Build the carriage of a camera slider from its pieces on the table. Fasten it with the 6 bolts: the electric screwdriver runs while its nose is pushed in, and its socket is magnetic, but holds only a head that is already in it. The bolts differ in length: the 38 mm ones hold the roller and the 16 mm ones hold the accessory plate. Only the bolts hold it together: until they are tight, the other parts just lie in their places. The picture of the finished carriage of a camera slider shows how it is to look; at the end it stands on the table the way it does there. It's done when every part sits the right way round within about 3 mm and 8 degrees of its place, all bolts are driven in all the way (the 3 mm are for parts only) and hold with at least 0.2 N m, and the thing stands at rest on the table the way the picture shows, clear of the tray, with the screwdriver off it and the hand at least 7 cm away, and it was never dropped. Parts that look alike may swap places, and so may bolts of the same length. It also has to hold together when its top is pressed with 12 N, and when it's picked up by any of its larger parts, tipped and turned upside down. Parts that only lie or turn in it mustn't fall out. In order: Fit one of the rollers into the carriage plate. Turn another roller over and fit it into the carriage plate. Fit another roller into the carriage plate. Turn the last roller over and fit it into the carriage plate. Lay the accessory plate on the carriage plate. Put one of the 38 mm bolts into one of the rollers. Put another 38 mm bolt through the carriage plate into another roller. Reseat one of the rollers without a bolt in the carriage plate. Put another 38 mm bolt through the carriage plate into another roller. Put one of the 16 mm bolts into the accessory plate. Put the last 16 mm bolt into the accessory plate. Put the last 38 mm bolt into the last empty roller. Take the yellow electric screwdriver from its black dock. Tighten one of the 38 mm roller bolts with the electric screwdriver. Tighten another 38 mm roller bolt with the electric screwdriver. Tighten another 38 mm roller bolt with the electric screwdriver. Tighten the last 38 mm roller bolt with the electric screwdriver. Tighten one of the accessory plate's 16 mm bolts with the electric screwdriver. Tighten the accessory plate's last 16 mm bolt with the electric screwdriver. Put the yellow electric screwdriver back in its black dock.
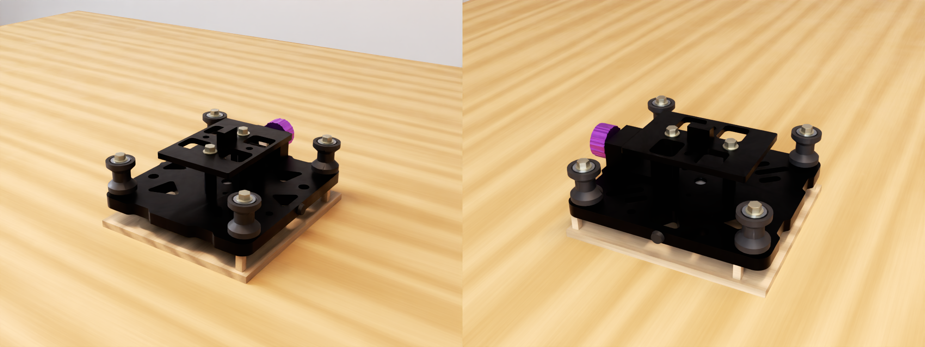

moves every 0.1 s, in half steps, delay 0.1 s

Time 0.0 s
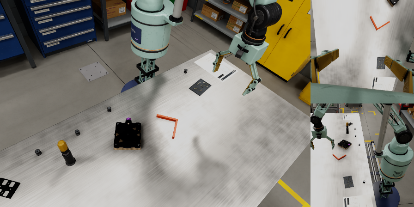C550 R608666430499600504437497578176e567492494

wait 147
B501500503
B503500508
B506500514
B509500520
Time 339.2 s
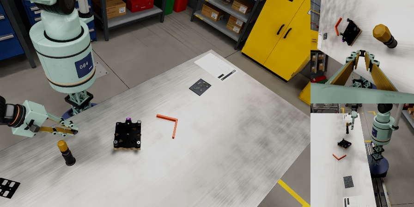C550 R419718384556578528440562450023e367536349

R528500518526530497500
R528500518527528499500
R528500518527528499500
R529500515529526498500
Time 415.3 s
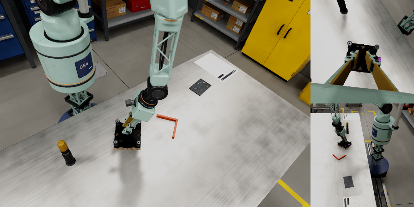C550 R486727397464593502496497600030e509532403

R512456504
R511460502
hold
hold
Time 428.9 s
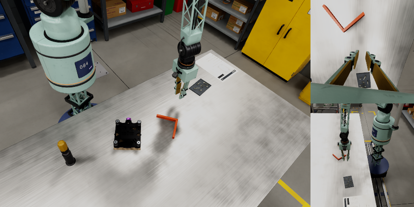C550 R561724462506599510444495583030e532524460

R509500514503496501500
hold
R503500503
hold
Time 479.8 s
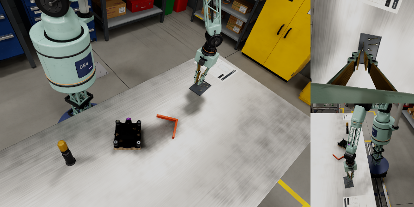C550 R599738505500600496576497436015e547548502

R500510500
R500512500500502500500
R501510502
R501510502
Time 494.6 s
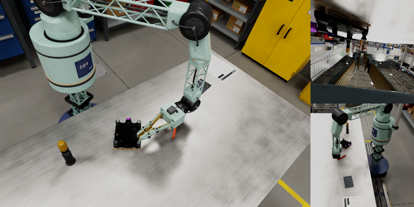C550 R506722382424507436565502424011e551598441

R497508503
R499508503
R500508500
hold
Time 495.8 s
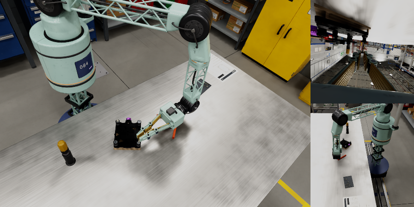C550 R506724382424507436565502424011e551601441

R500500500
hold
hold
hold
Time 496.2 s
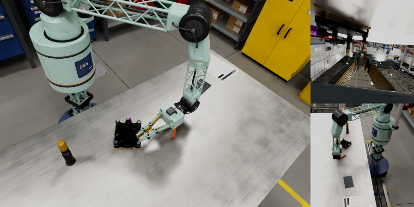C550 R506724382424507435565502424011e551601441

hold
hold
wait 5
R501498502
hold
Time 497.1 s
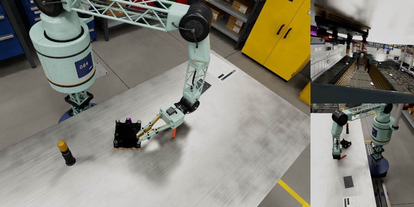C550 R506724382424507435565502424011e551601441

R501498502
hold
R498500501
hold
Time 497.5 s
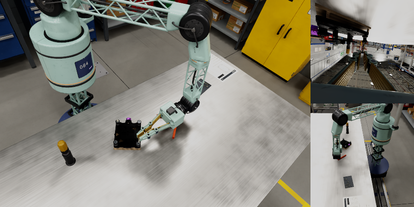C550 R506724382424507435565502424011e551600441

R500502500
hold
hold
hold
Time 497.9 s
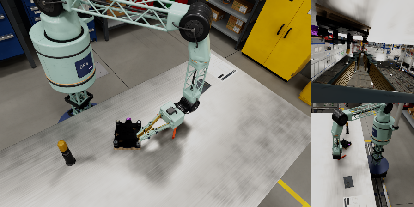C550 R506724383424507436565502424011e551601441

R500504500
hold
R500500500
hold
hold
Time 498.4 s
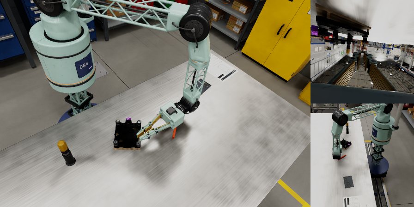C550 R506724383424507435565502424011e551601442

hold
hold
hold
hold
hold
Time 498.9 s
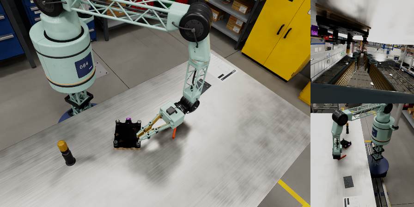C550 R506724383424507435565502424011e551600441

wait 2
R500498500
R502496499
R501496497
R501498497
R501500497
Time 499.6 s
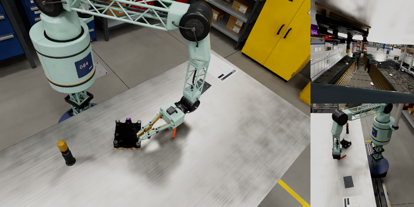C550 R506723382424507435565502424011e551600441

hold
R500502500
hold
hold
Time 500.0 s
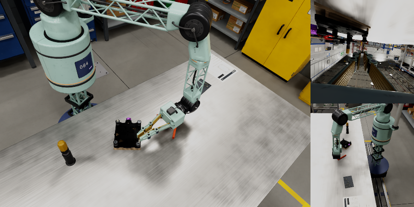C550 R506723382424507436565502424011e551600441

hold
R498502501
hold
hold
hold
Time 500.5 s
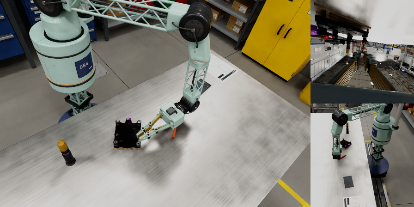C550 R506723382424507435565502424011e551600441

R500502500
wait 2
R500502500
hold
R502504499
hold
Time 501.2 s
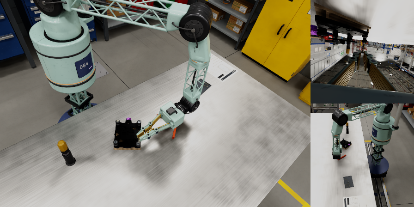C550 R506724382424507435565502424011e551601441

R500500500
hold
hold
hold
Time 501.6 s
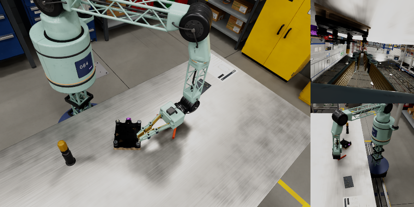C550 R506723382424507435565502424011e551600441

hold
hold
hold
hold
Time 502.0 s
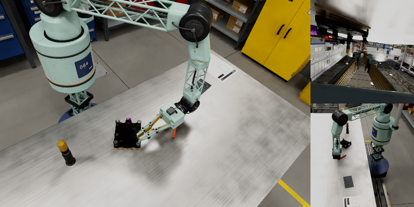C550 R506724382424507435565502424011e551600441

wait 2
R500498500
R500496500
R498496501
hold
R497500499
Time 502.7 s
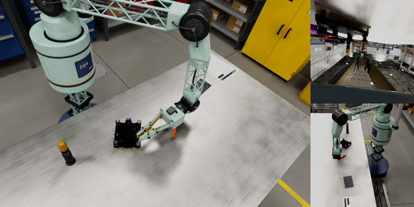C550 R506723382424507435565502424011e551600441

R497502499
hold
hold
hold
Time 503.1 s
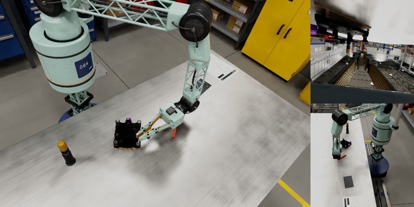C550 R505723382424507436565502424011e551600441

hold
R500502500
hold
hold
R500502500
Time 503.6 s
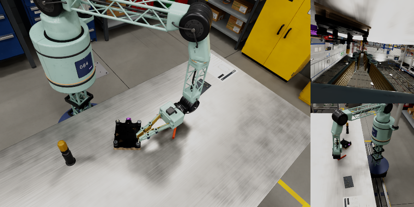C550 R505723382424507435565502424011e551600441

hold
R503502501
hold
R500504500
R499504498
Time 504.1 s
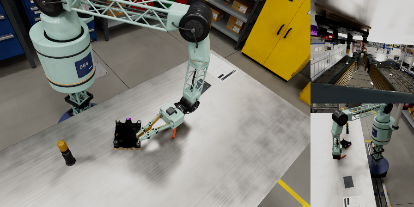C550 R506724382424507436565502424011e551601441

R500500500500500500500
R502500499
hold
hold
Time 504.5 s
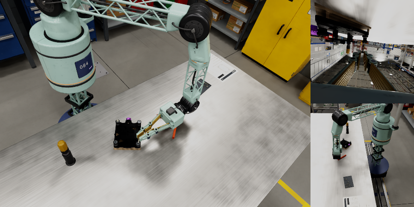C550 R506724382424506436565502424011e551601441

hold
hold
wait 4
R500498500
R500496500499500498500
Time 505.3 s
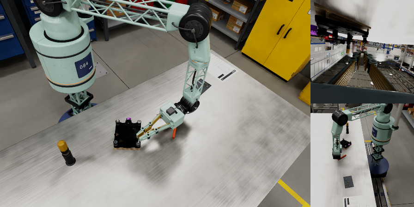C550 R506724382424507436565502424011e551601441

R502496499
hold
hold
hold
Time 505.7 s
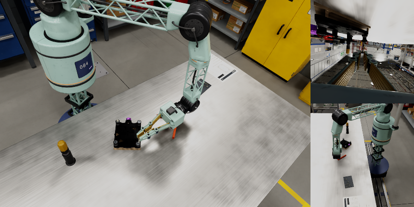C550 R506723382424507435565501424011e551600441

R499500498
hold
R499502498
hold
R500502500
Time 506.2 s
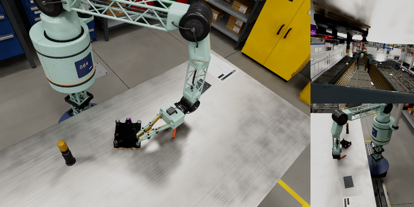C550 R506723382424507436565501424011e551600441

R500502500
R501502502
hold
hold
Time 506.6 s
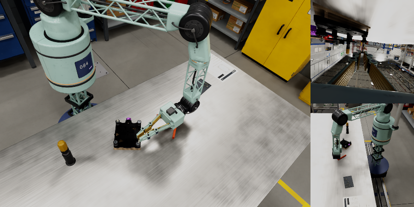C550 R506724382424507436565501424011e551600441

R500502500
hold
hold
hold
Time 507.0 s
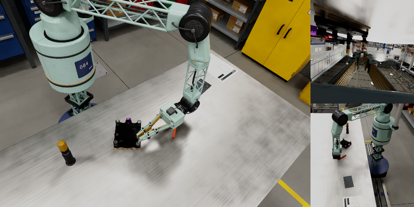C550 R506724382424507436565501424011e551601441

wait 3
R500504500
hold
R500500500
hold
hold
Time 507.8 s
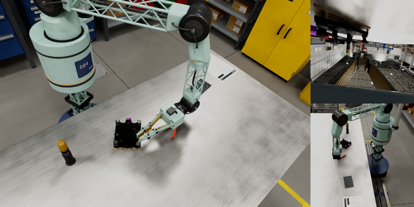C550 R506724382424507436565501424011e551601441

hold
hold
hold
hold
hold
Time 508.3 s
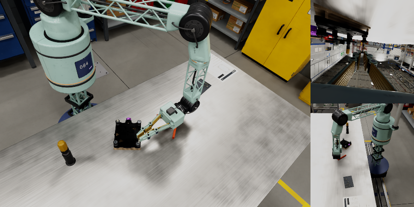C550 R506724382424507436565501424011e551600441

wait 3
R500498500
hold
R499496503
hold
R497498503
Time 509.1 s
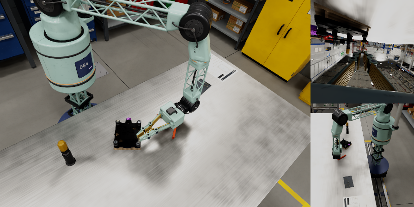C550 R506723382424507436565501424011e551600441

hold
hold
R500502500
hold
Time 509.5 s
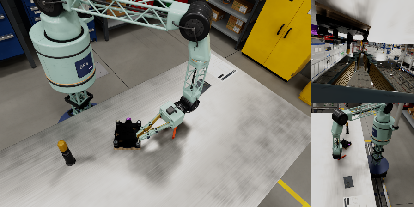C550 R505723383424507435565501424011e551600441

R500502500
R500502500
hold
R500502500
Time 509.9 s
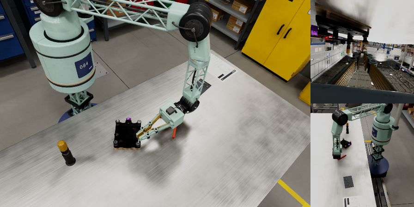C550 R505723383424507436565501424011e551600441

hold
R500502500
R500504500
hold
R500500500
hold
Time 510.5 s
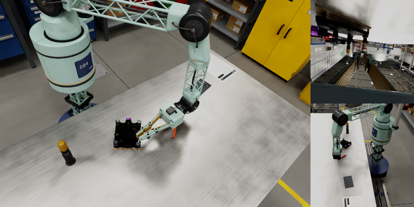C550 R505724383424506435565501424011e551601441

hold
hold
hold
hold
hold
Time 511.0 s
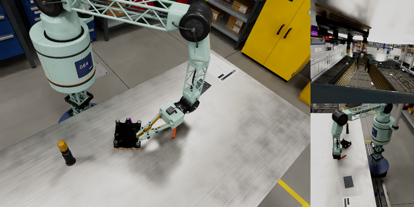C550 R505724383424507436565501424011e551600441

hold
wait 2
R500498500
hold
R502498499
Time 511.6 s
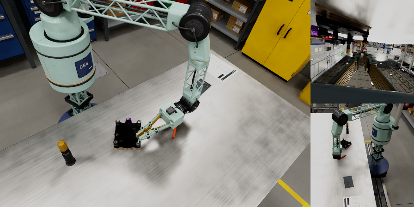C550 R505723383424507435565501424011e551600441

hold
R503500497
R503500497
R503498497
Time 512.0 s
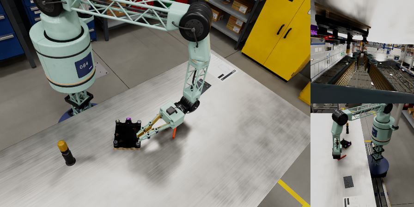C550 R506723382424507436565501424011e551600441

R502498499
hold
hold
R500502500
hold
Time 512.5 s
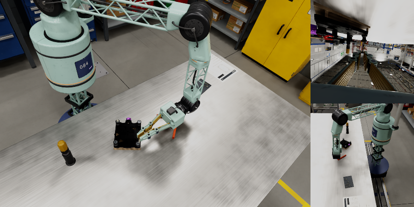C550 R506723382424507435565501424011e551600441

hold
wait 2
R500502500
hold
hold
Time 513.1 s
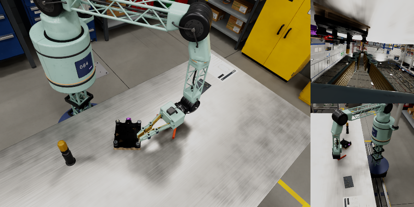C550 R506723382424507436565501424011e551600441

R500502500
hold
R500504500
hold
